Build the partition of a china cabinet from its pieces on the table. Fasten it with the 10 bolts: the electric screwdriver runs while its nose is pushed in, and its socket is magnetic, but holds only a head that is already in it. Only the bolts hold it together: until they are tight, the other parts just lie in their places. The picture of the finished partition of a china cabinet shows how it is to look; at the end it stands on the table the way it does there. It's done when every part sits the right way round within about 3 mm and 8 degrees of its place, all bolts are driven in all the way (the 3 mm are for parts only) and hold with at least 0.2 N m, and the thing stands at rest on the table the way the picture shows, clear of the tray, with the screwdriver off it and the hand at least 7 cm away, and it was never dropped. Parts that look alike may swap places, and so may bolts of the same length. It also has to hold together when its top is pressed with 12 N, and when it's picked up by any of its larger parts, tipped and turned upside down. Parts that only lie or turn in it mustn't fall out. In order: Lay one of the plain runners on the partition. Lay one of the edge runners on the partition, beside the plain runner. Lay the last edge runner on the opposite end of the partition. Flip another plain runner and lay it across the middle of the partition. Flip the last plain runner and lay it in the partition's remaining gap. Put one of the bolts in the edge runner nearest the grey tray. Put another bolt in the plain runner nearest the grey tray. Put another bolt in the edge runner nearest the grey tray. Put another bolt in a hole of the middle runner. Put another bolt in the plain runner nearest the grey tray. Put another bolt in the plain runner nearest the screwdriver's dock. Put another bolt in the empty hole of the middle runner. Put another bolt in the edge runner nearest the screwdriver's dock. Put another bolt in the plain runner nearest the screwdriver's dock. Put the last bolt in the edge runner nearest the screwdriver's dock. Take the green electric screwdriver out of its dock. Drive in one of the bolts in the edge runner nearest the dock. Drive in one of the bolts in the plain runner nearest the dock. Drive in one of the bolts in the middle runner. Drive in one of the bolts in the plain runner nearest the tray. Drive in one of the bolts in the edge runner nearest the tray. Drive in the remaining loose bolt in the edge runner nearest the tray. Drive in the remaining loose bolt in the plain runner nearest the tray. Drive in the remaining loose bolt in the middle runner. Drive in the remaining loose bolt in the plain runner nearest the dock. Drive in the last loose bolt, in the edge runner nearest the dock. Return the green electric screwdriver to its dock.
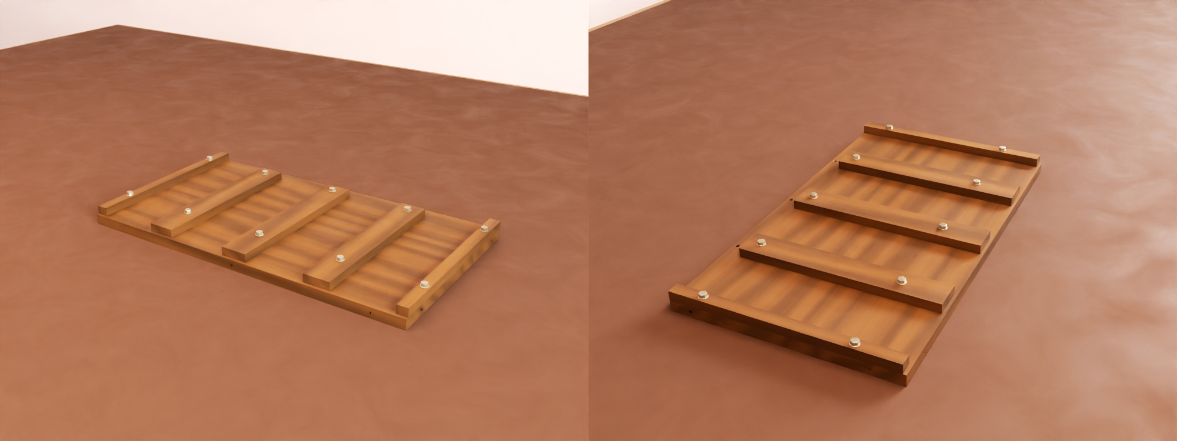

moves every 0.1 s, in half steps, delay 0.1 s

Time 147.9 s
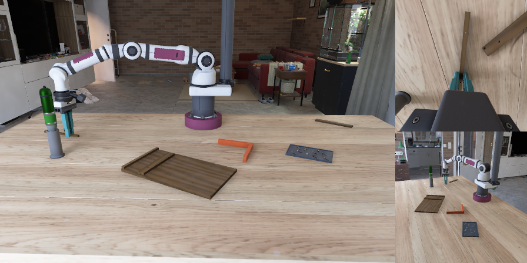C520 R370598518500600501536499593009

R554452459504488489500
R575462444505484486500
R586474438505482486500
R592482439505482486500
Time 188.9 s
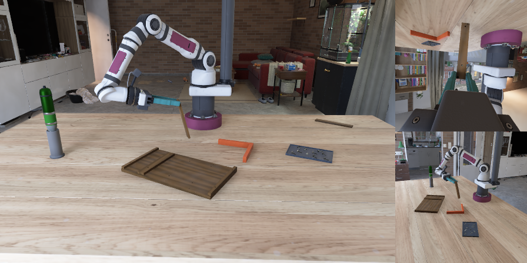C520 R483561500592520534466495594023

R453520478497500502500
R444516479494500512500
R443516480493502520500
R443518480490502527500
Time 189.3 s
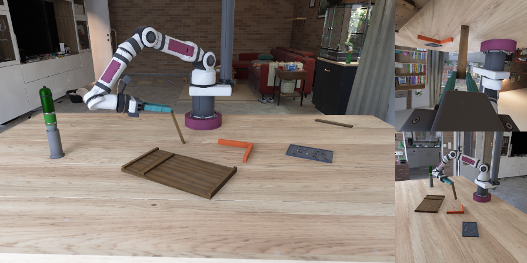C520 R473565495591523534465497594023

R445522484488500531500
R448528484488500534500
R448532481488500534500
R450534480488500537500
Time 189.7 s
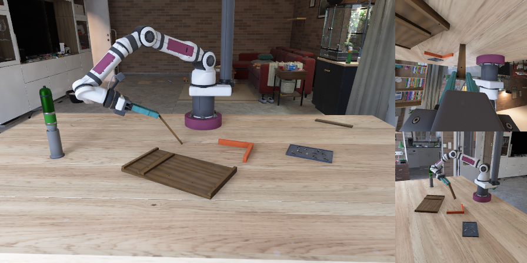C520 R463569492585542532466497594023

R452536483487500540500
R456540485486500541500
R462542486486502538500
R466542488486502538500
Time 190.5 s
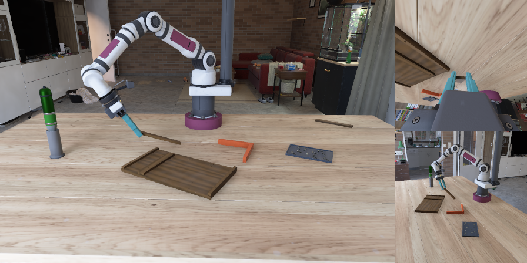C520 R448587486547586518469497595023

R488534497488498537500
R490534497488498534500
R494532495490500533500
R495526496490500530500
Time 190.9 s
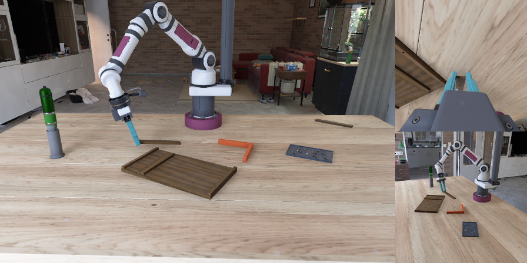C520 R446595485524597510469498595023

R496520498490500527500
R497514500491500522500
R497510500493500518500
R498508501495500514500
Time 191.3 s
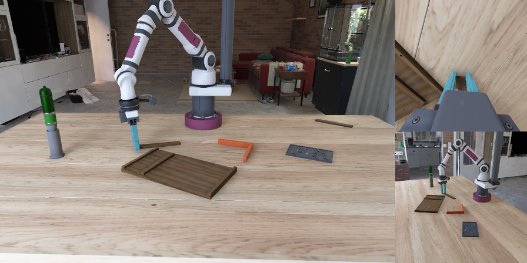C520 R445599485505600503469499595023

R500506500497500510500
R500502500
hold
hold
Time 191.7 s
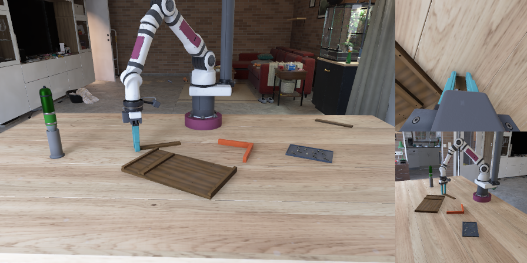C520 R445600485500600501470499595023

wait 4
R500500500500500500515
R500500500500500500512
hold
hold
hold
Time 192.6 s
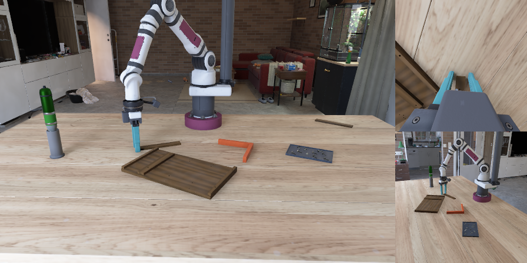C520 R445600485500600501470499595035

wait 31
R503500500500500500506
R512496503
R524492509
R536488515
R543486518
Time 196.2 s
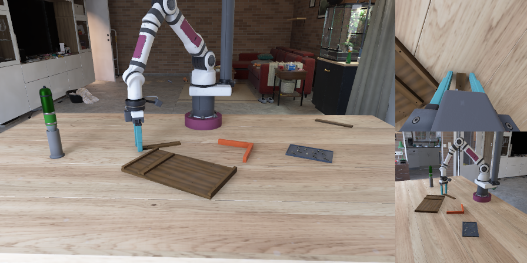C520 R448600486499600501469499595041

R546488518
R545490516
R541496514
R538502511
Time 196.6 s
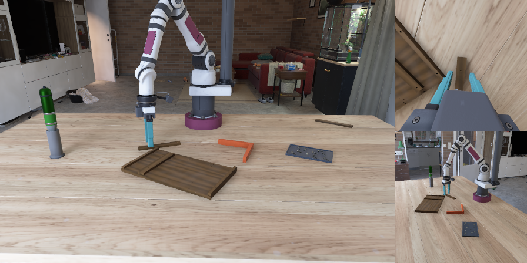C520 R456597489499600501470499595041

R532508509
R522512506
R514514505
R508514504
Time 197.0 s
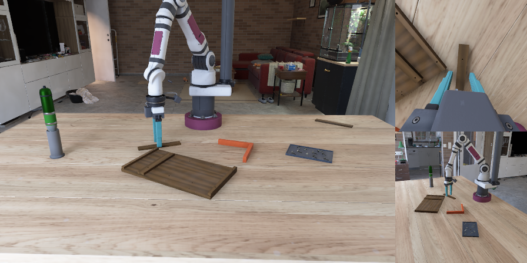C520 R464598492499600501470499595041

R504510502
hold
hold
R499498498500500500460
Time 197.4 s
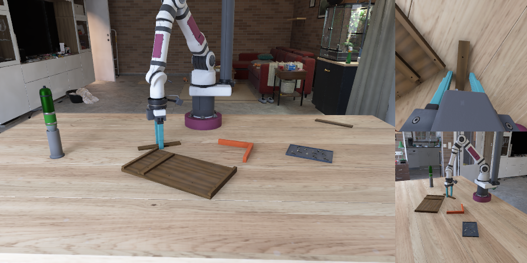C520 R465600492500600501470499595041

hold
R500500500
hold
hold
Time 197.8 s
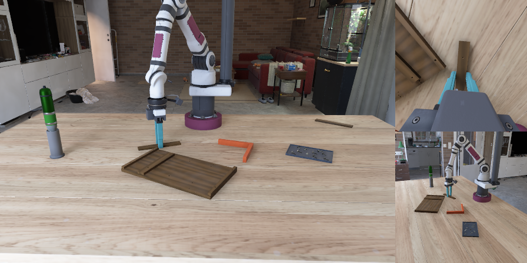C520 R465600492500600501470499595023

hold
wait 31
R500488500
R500468500
R503452490502494499500
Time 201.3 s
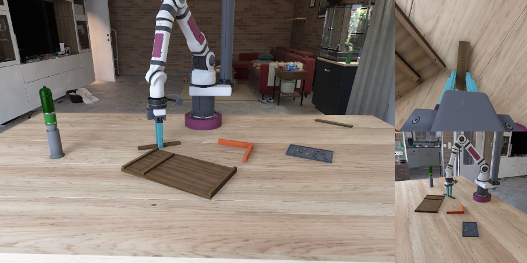C520 R465599492500600501470499595022

R508444471502484499500
R515452454502474499500
R522470439502468499500
R526484428502464499500
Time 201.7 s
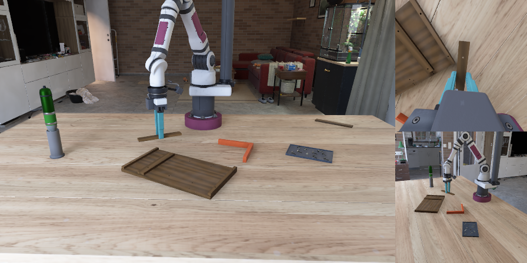C520 R467589487499600502459498591022

R530492423500464497500
R532498416500464497500
R537500410499464498500
R538504407496466498500
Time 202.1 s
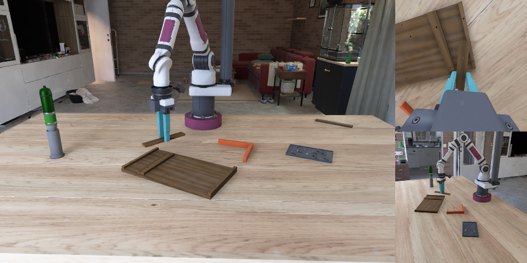C520 R473586471499600504437496577022

R536506408496468498500
R533510413494472499500
R531516424494478499500
R526526441494484499500
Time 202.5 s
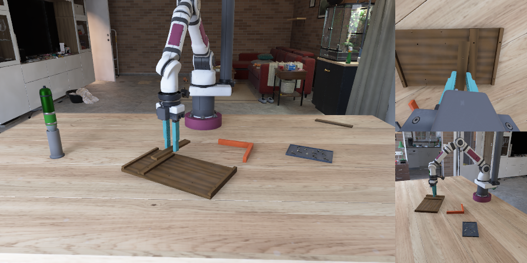C520 R481587452499600503421497561022

R518536461496490501500
R510538480497494500500
R504532492
R502522499
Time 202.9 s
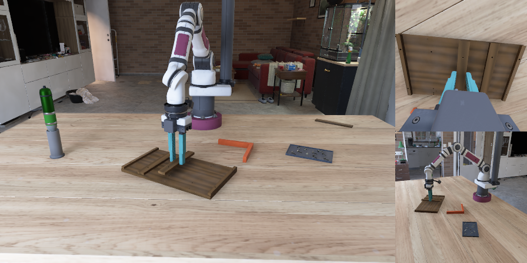C520 R485594443499600502416498554022

hold
hold
hold
hold
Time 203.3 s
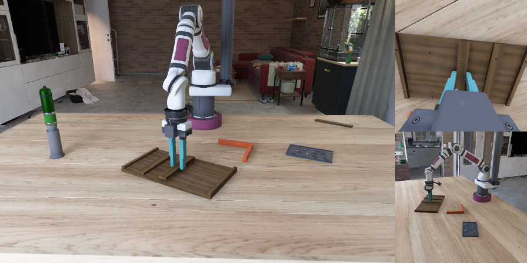C520 R486597443499600501415499553022

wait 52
R499502498498500501500
R499506498
R499508498498500501500
R500508497
R500508497
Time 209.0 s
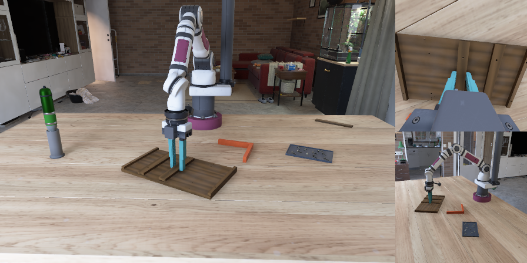C520 R485598443499600500415499553022

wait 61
R500504500500500500515
R500504500500500500511
R499502498
R499500498
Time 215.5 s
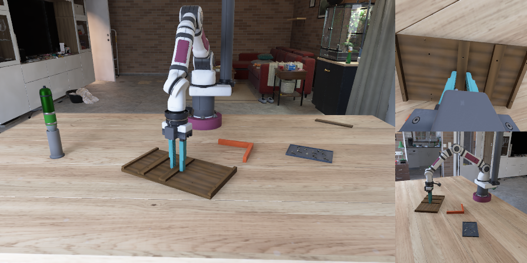C520 R486598443498600500415499553028

hold
hold
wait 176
R501492502500500500508
R506472501
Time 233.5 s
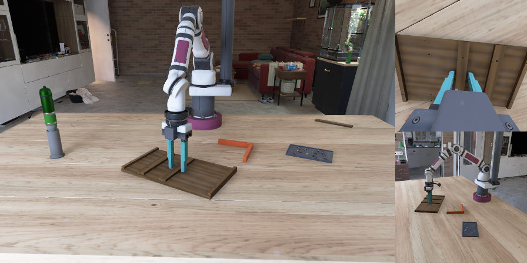C520 R485598443498600500415499553033

R516456505502498499500
R542452516504492499500
R569456528508488501500
R584468542510484503500
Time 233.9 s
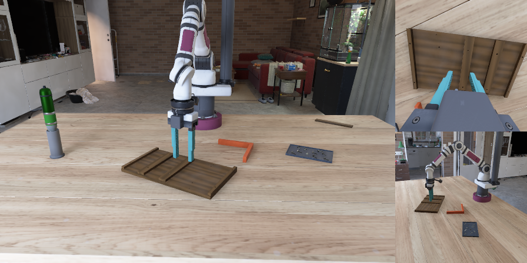C520 R492589445498600501414498550041

R590480550511482502500
R590486557511482502500
R588488564511480502500
R587488570510478503500
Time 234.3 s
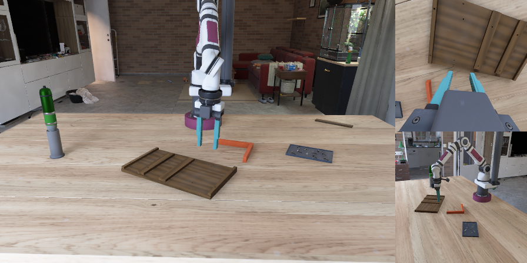C520 R511584456495600507408492538041

R587490573510478503500
R583490571510478503500
R579492569508476504500
R576494568505474504500
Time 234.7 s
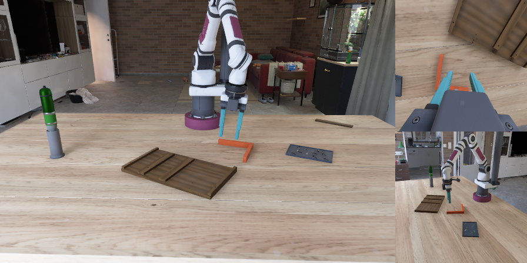C520 R528582472489599511403487522041

R576496568505474504500
R578496567505472504500
R579496569502470503500
R582494569500470503500
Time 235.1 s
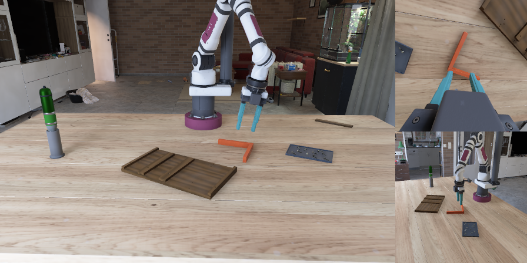C520 R543581484483598511402483504041

R583496568498470501500
R582498566498468501500
R584500565496468501500
R584500565496470498500
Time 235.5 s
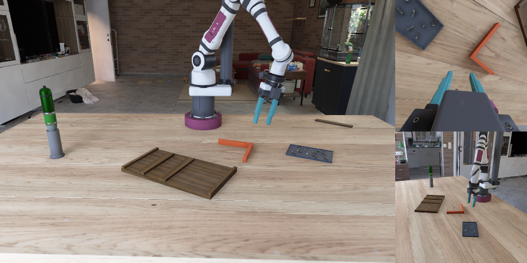C520 R562580501478598503405479479041

R584502565495472496500
R587504563494472495500
R588506561495474494500
R588506561496476491500
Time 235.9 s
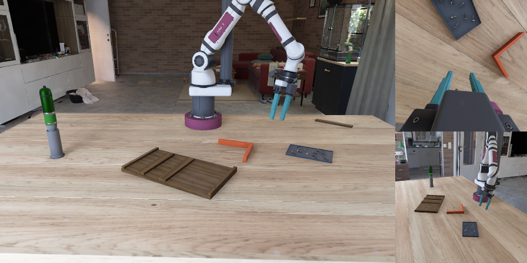C520 R577580513479598494410478463041

R587508560494476489500
R587508560496478488500
R588508561496480488500
R588506564498482487500
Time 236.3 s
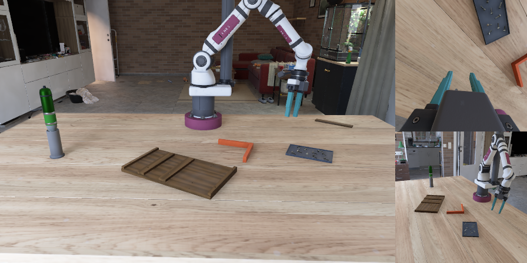C520 R598582528487598485417481447041

R586506568498484487500
R584506569498484484500
R586508571498484484500
R586508571499484486500
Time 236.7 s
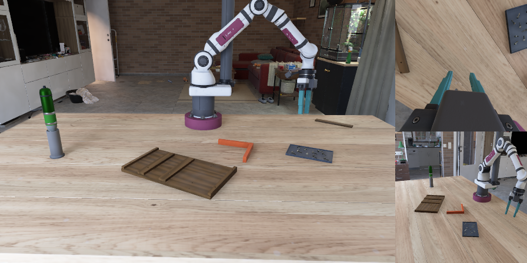C520 R616583542498598481423487438041

R581508572501484484500
R576508575501486484500
R570510573501488484500
R560512567502488486500
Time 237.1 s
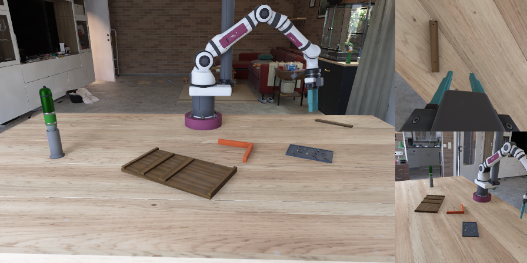C520 R632585558509598481429493430041

R548514561503490488500
R538522551502492489500
R528528537501494492500
R516528521
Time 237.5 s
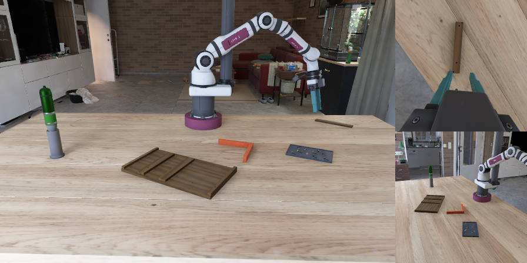C520 R640588569516597482433498426041

R506524511
hold
hold
hold
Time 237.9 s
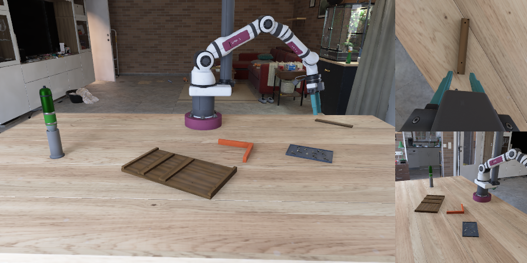C520 R642592572519597483434499425041

hold
R500500500500498500500
hold
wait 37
R502506499
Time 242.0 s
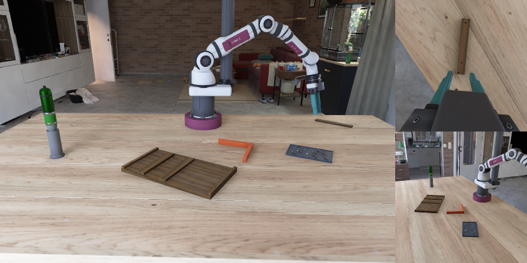C520 R642592572519597483434499425041

R503518498
R503526498
R502528499
R500524497
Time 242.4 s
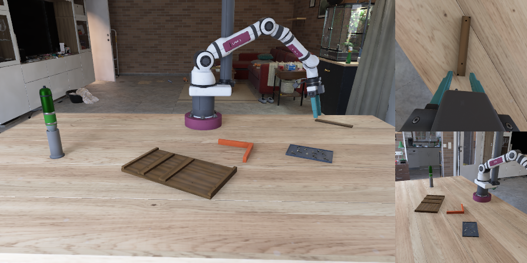C520 R643596572519597483434499425041

R499520498
R500514500
hold
hold
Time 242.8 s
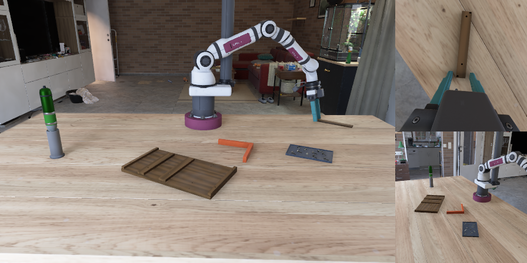C520 R643600571519597483434499425041

R500500500500500500497
R500500500500500500496
R500500500500500500497
hold
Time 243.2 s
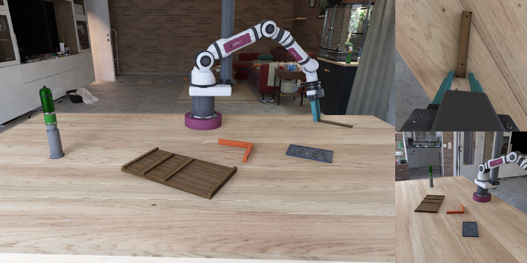C520 R643600571519597483434499425036

R500500500500500500497
hold
R500500500500500500497
hold
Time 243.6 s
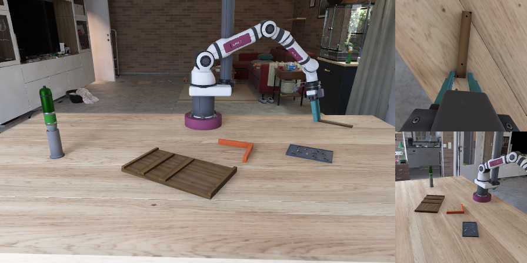C520 R643600571519597483434499425030

R500500500500500500497
hold
R500500500500500500497
hold
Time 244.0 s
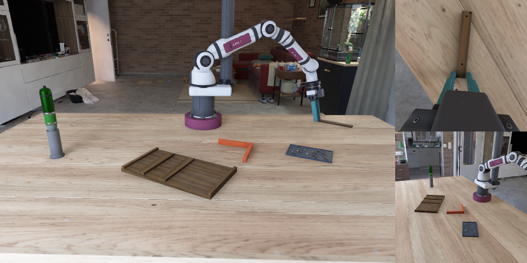C520 R643600571519597483434499425024

R500500500500500500497
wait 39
R499488498
R498464497
R489444488502502506500
R472432473506508515500
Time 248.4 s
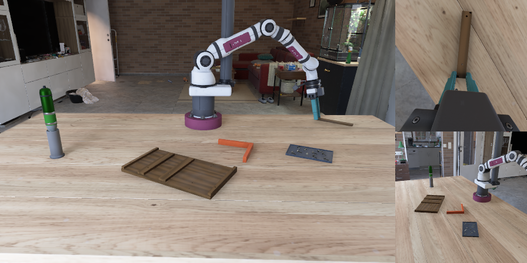C520 R643597571519597483434500425023

R456434458511512522500
R446442451518514527500
R442452449522516529500
R445462454523516528500
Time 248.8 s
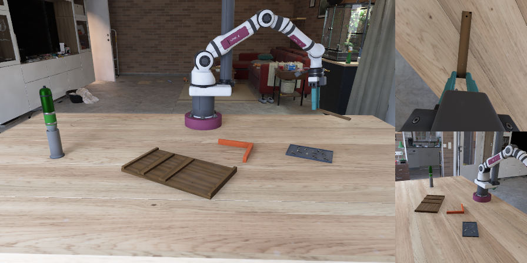C520 R636584565507599488430497429023

R449466458526516525500
R452466459528518521500
R451468462530518520500
R451472464532516519500
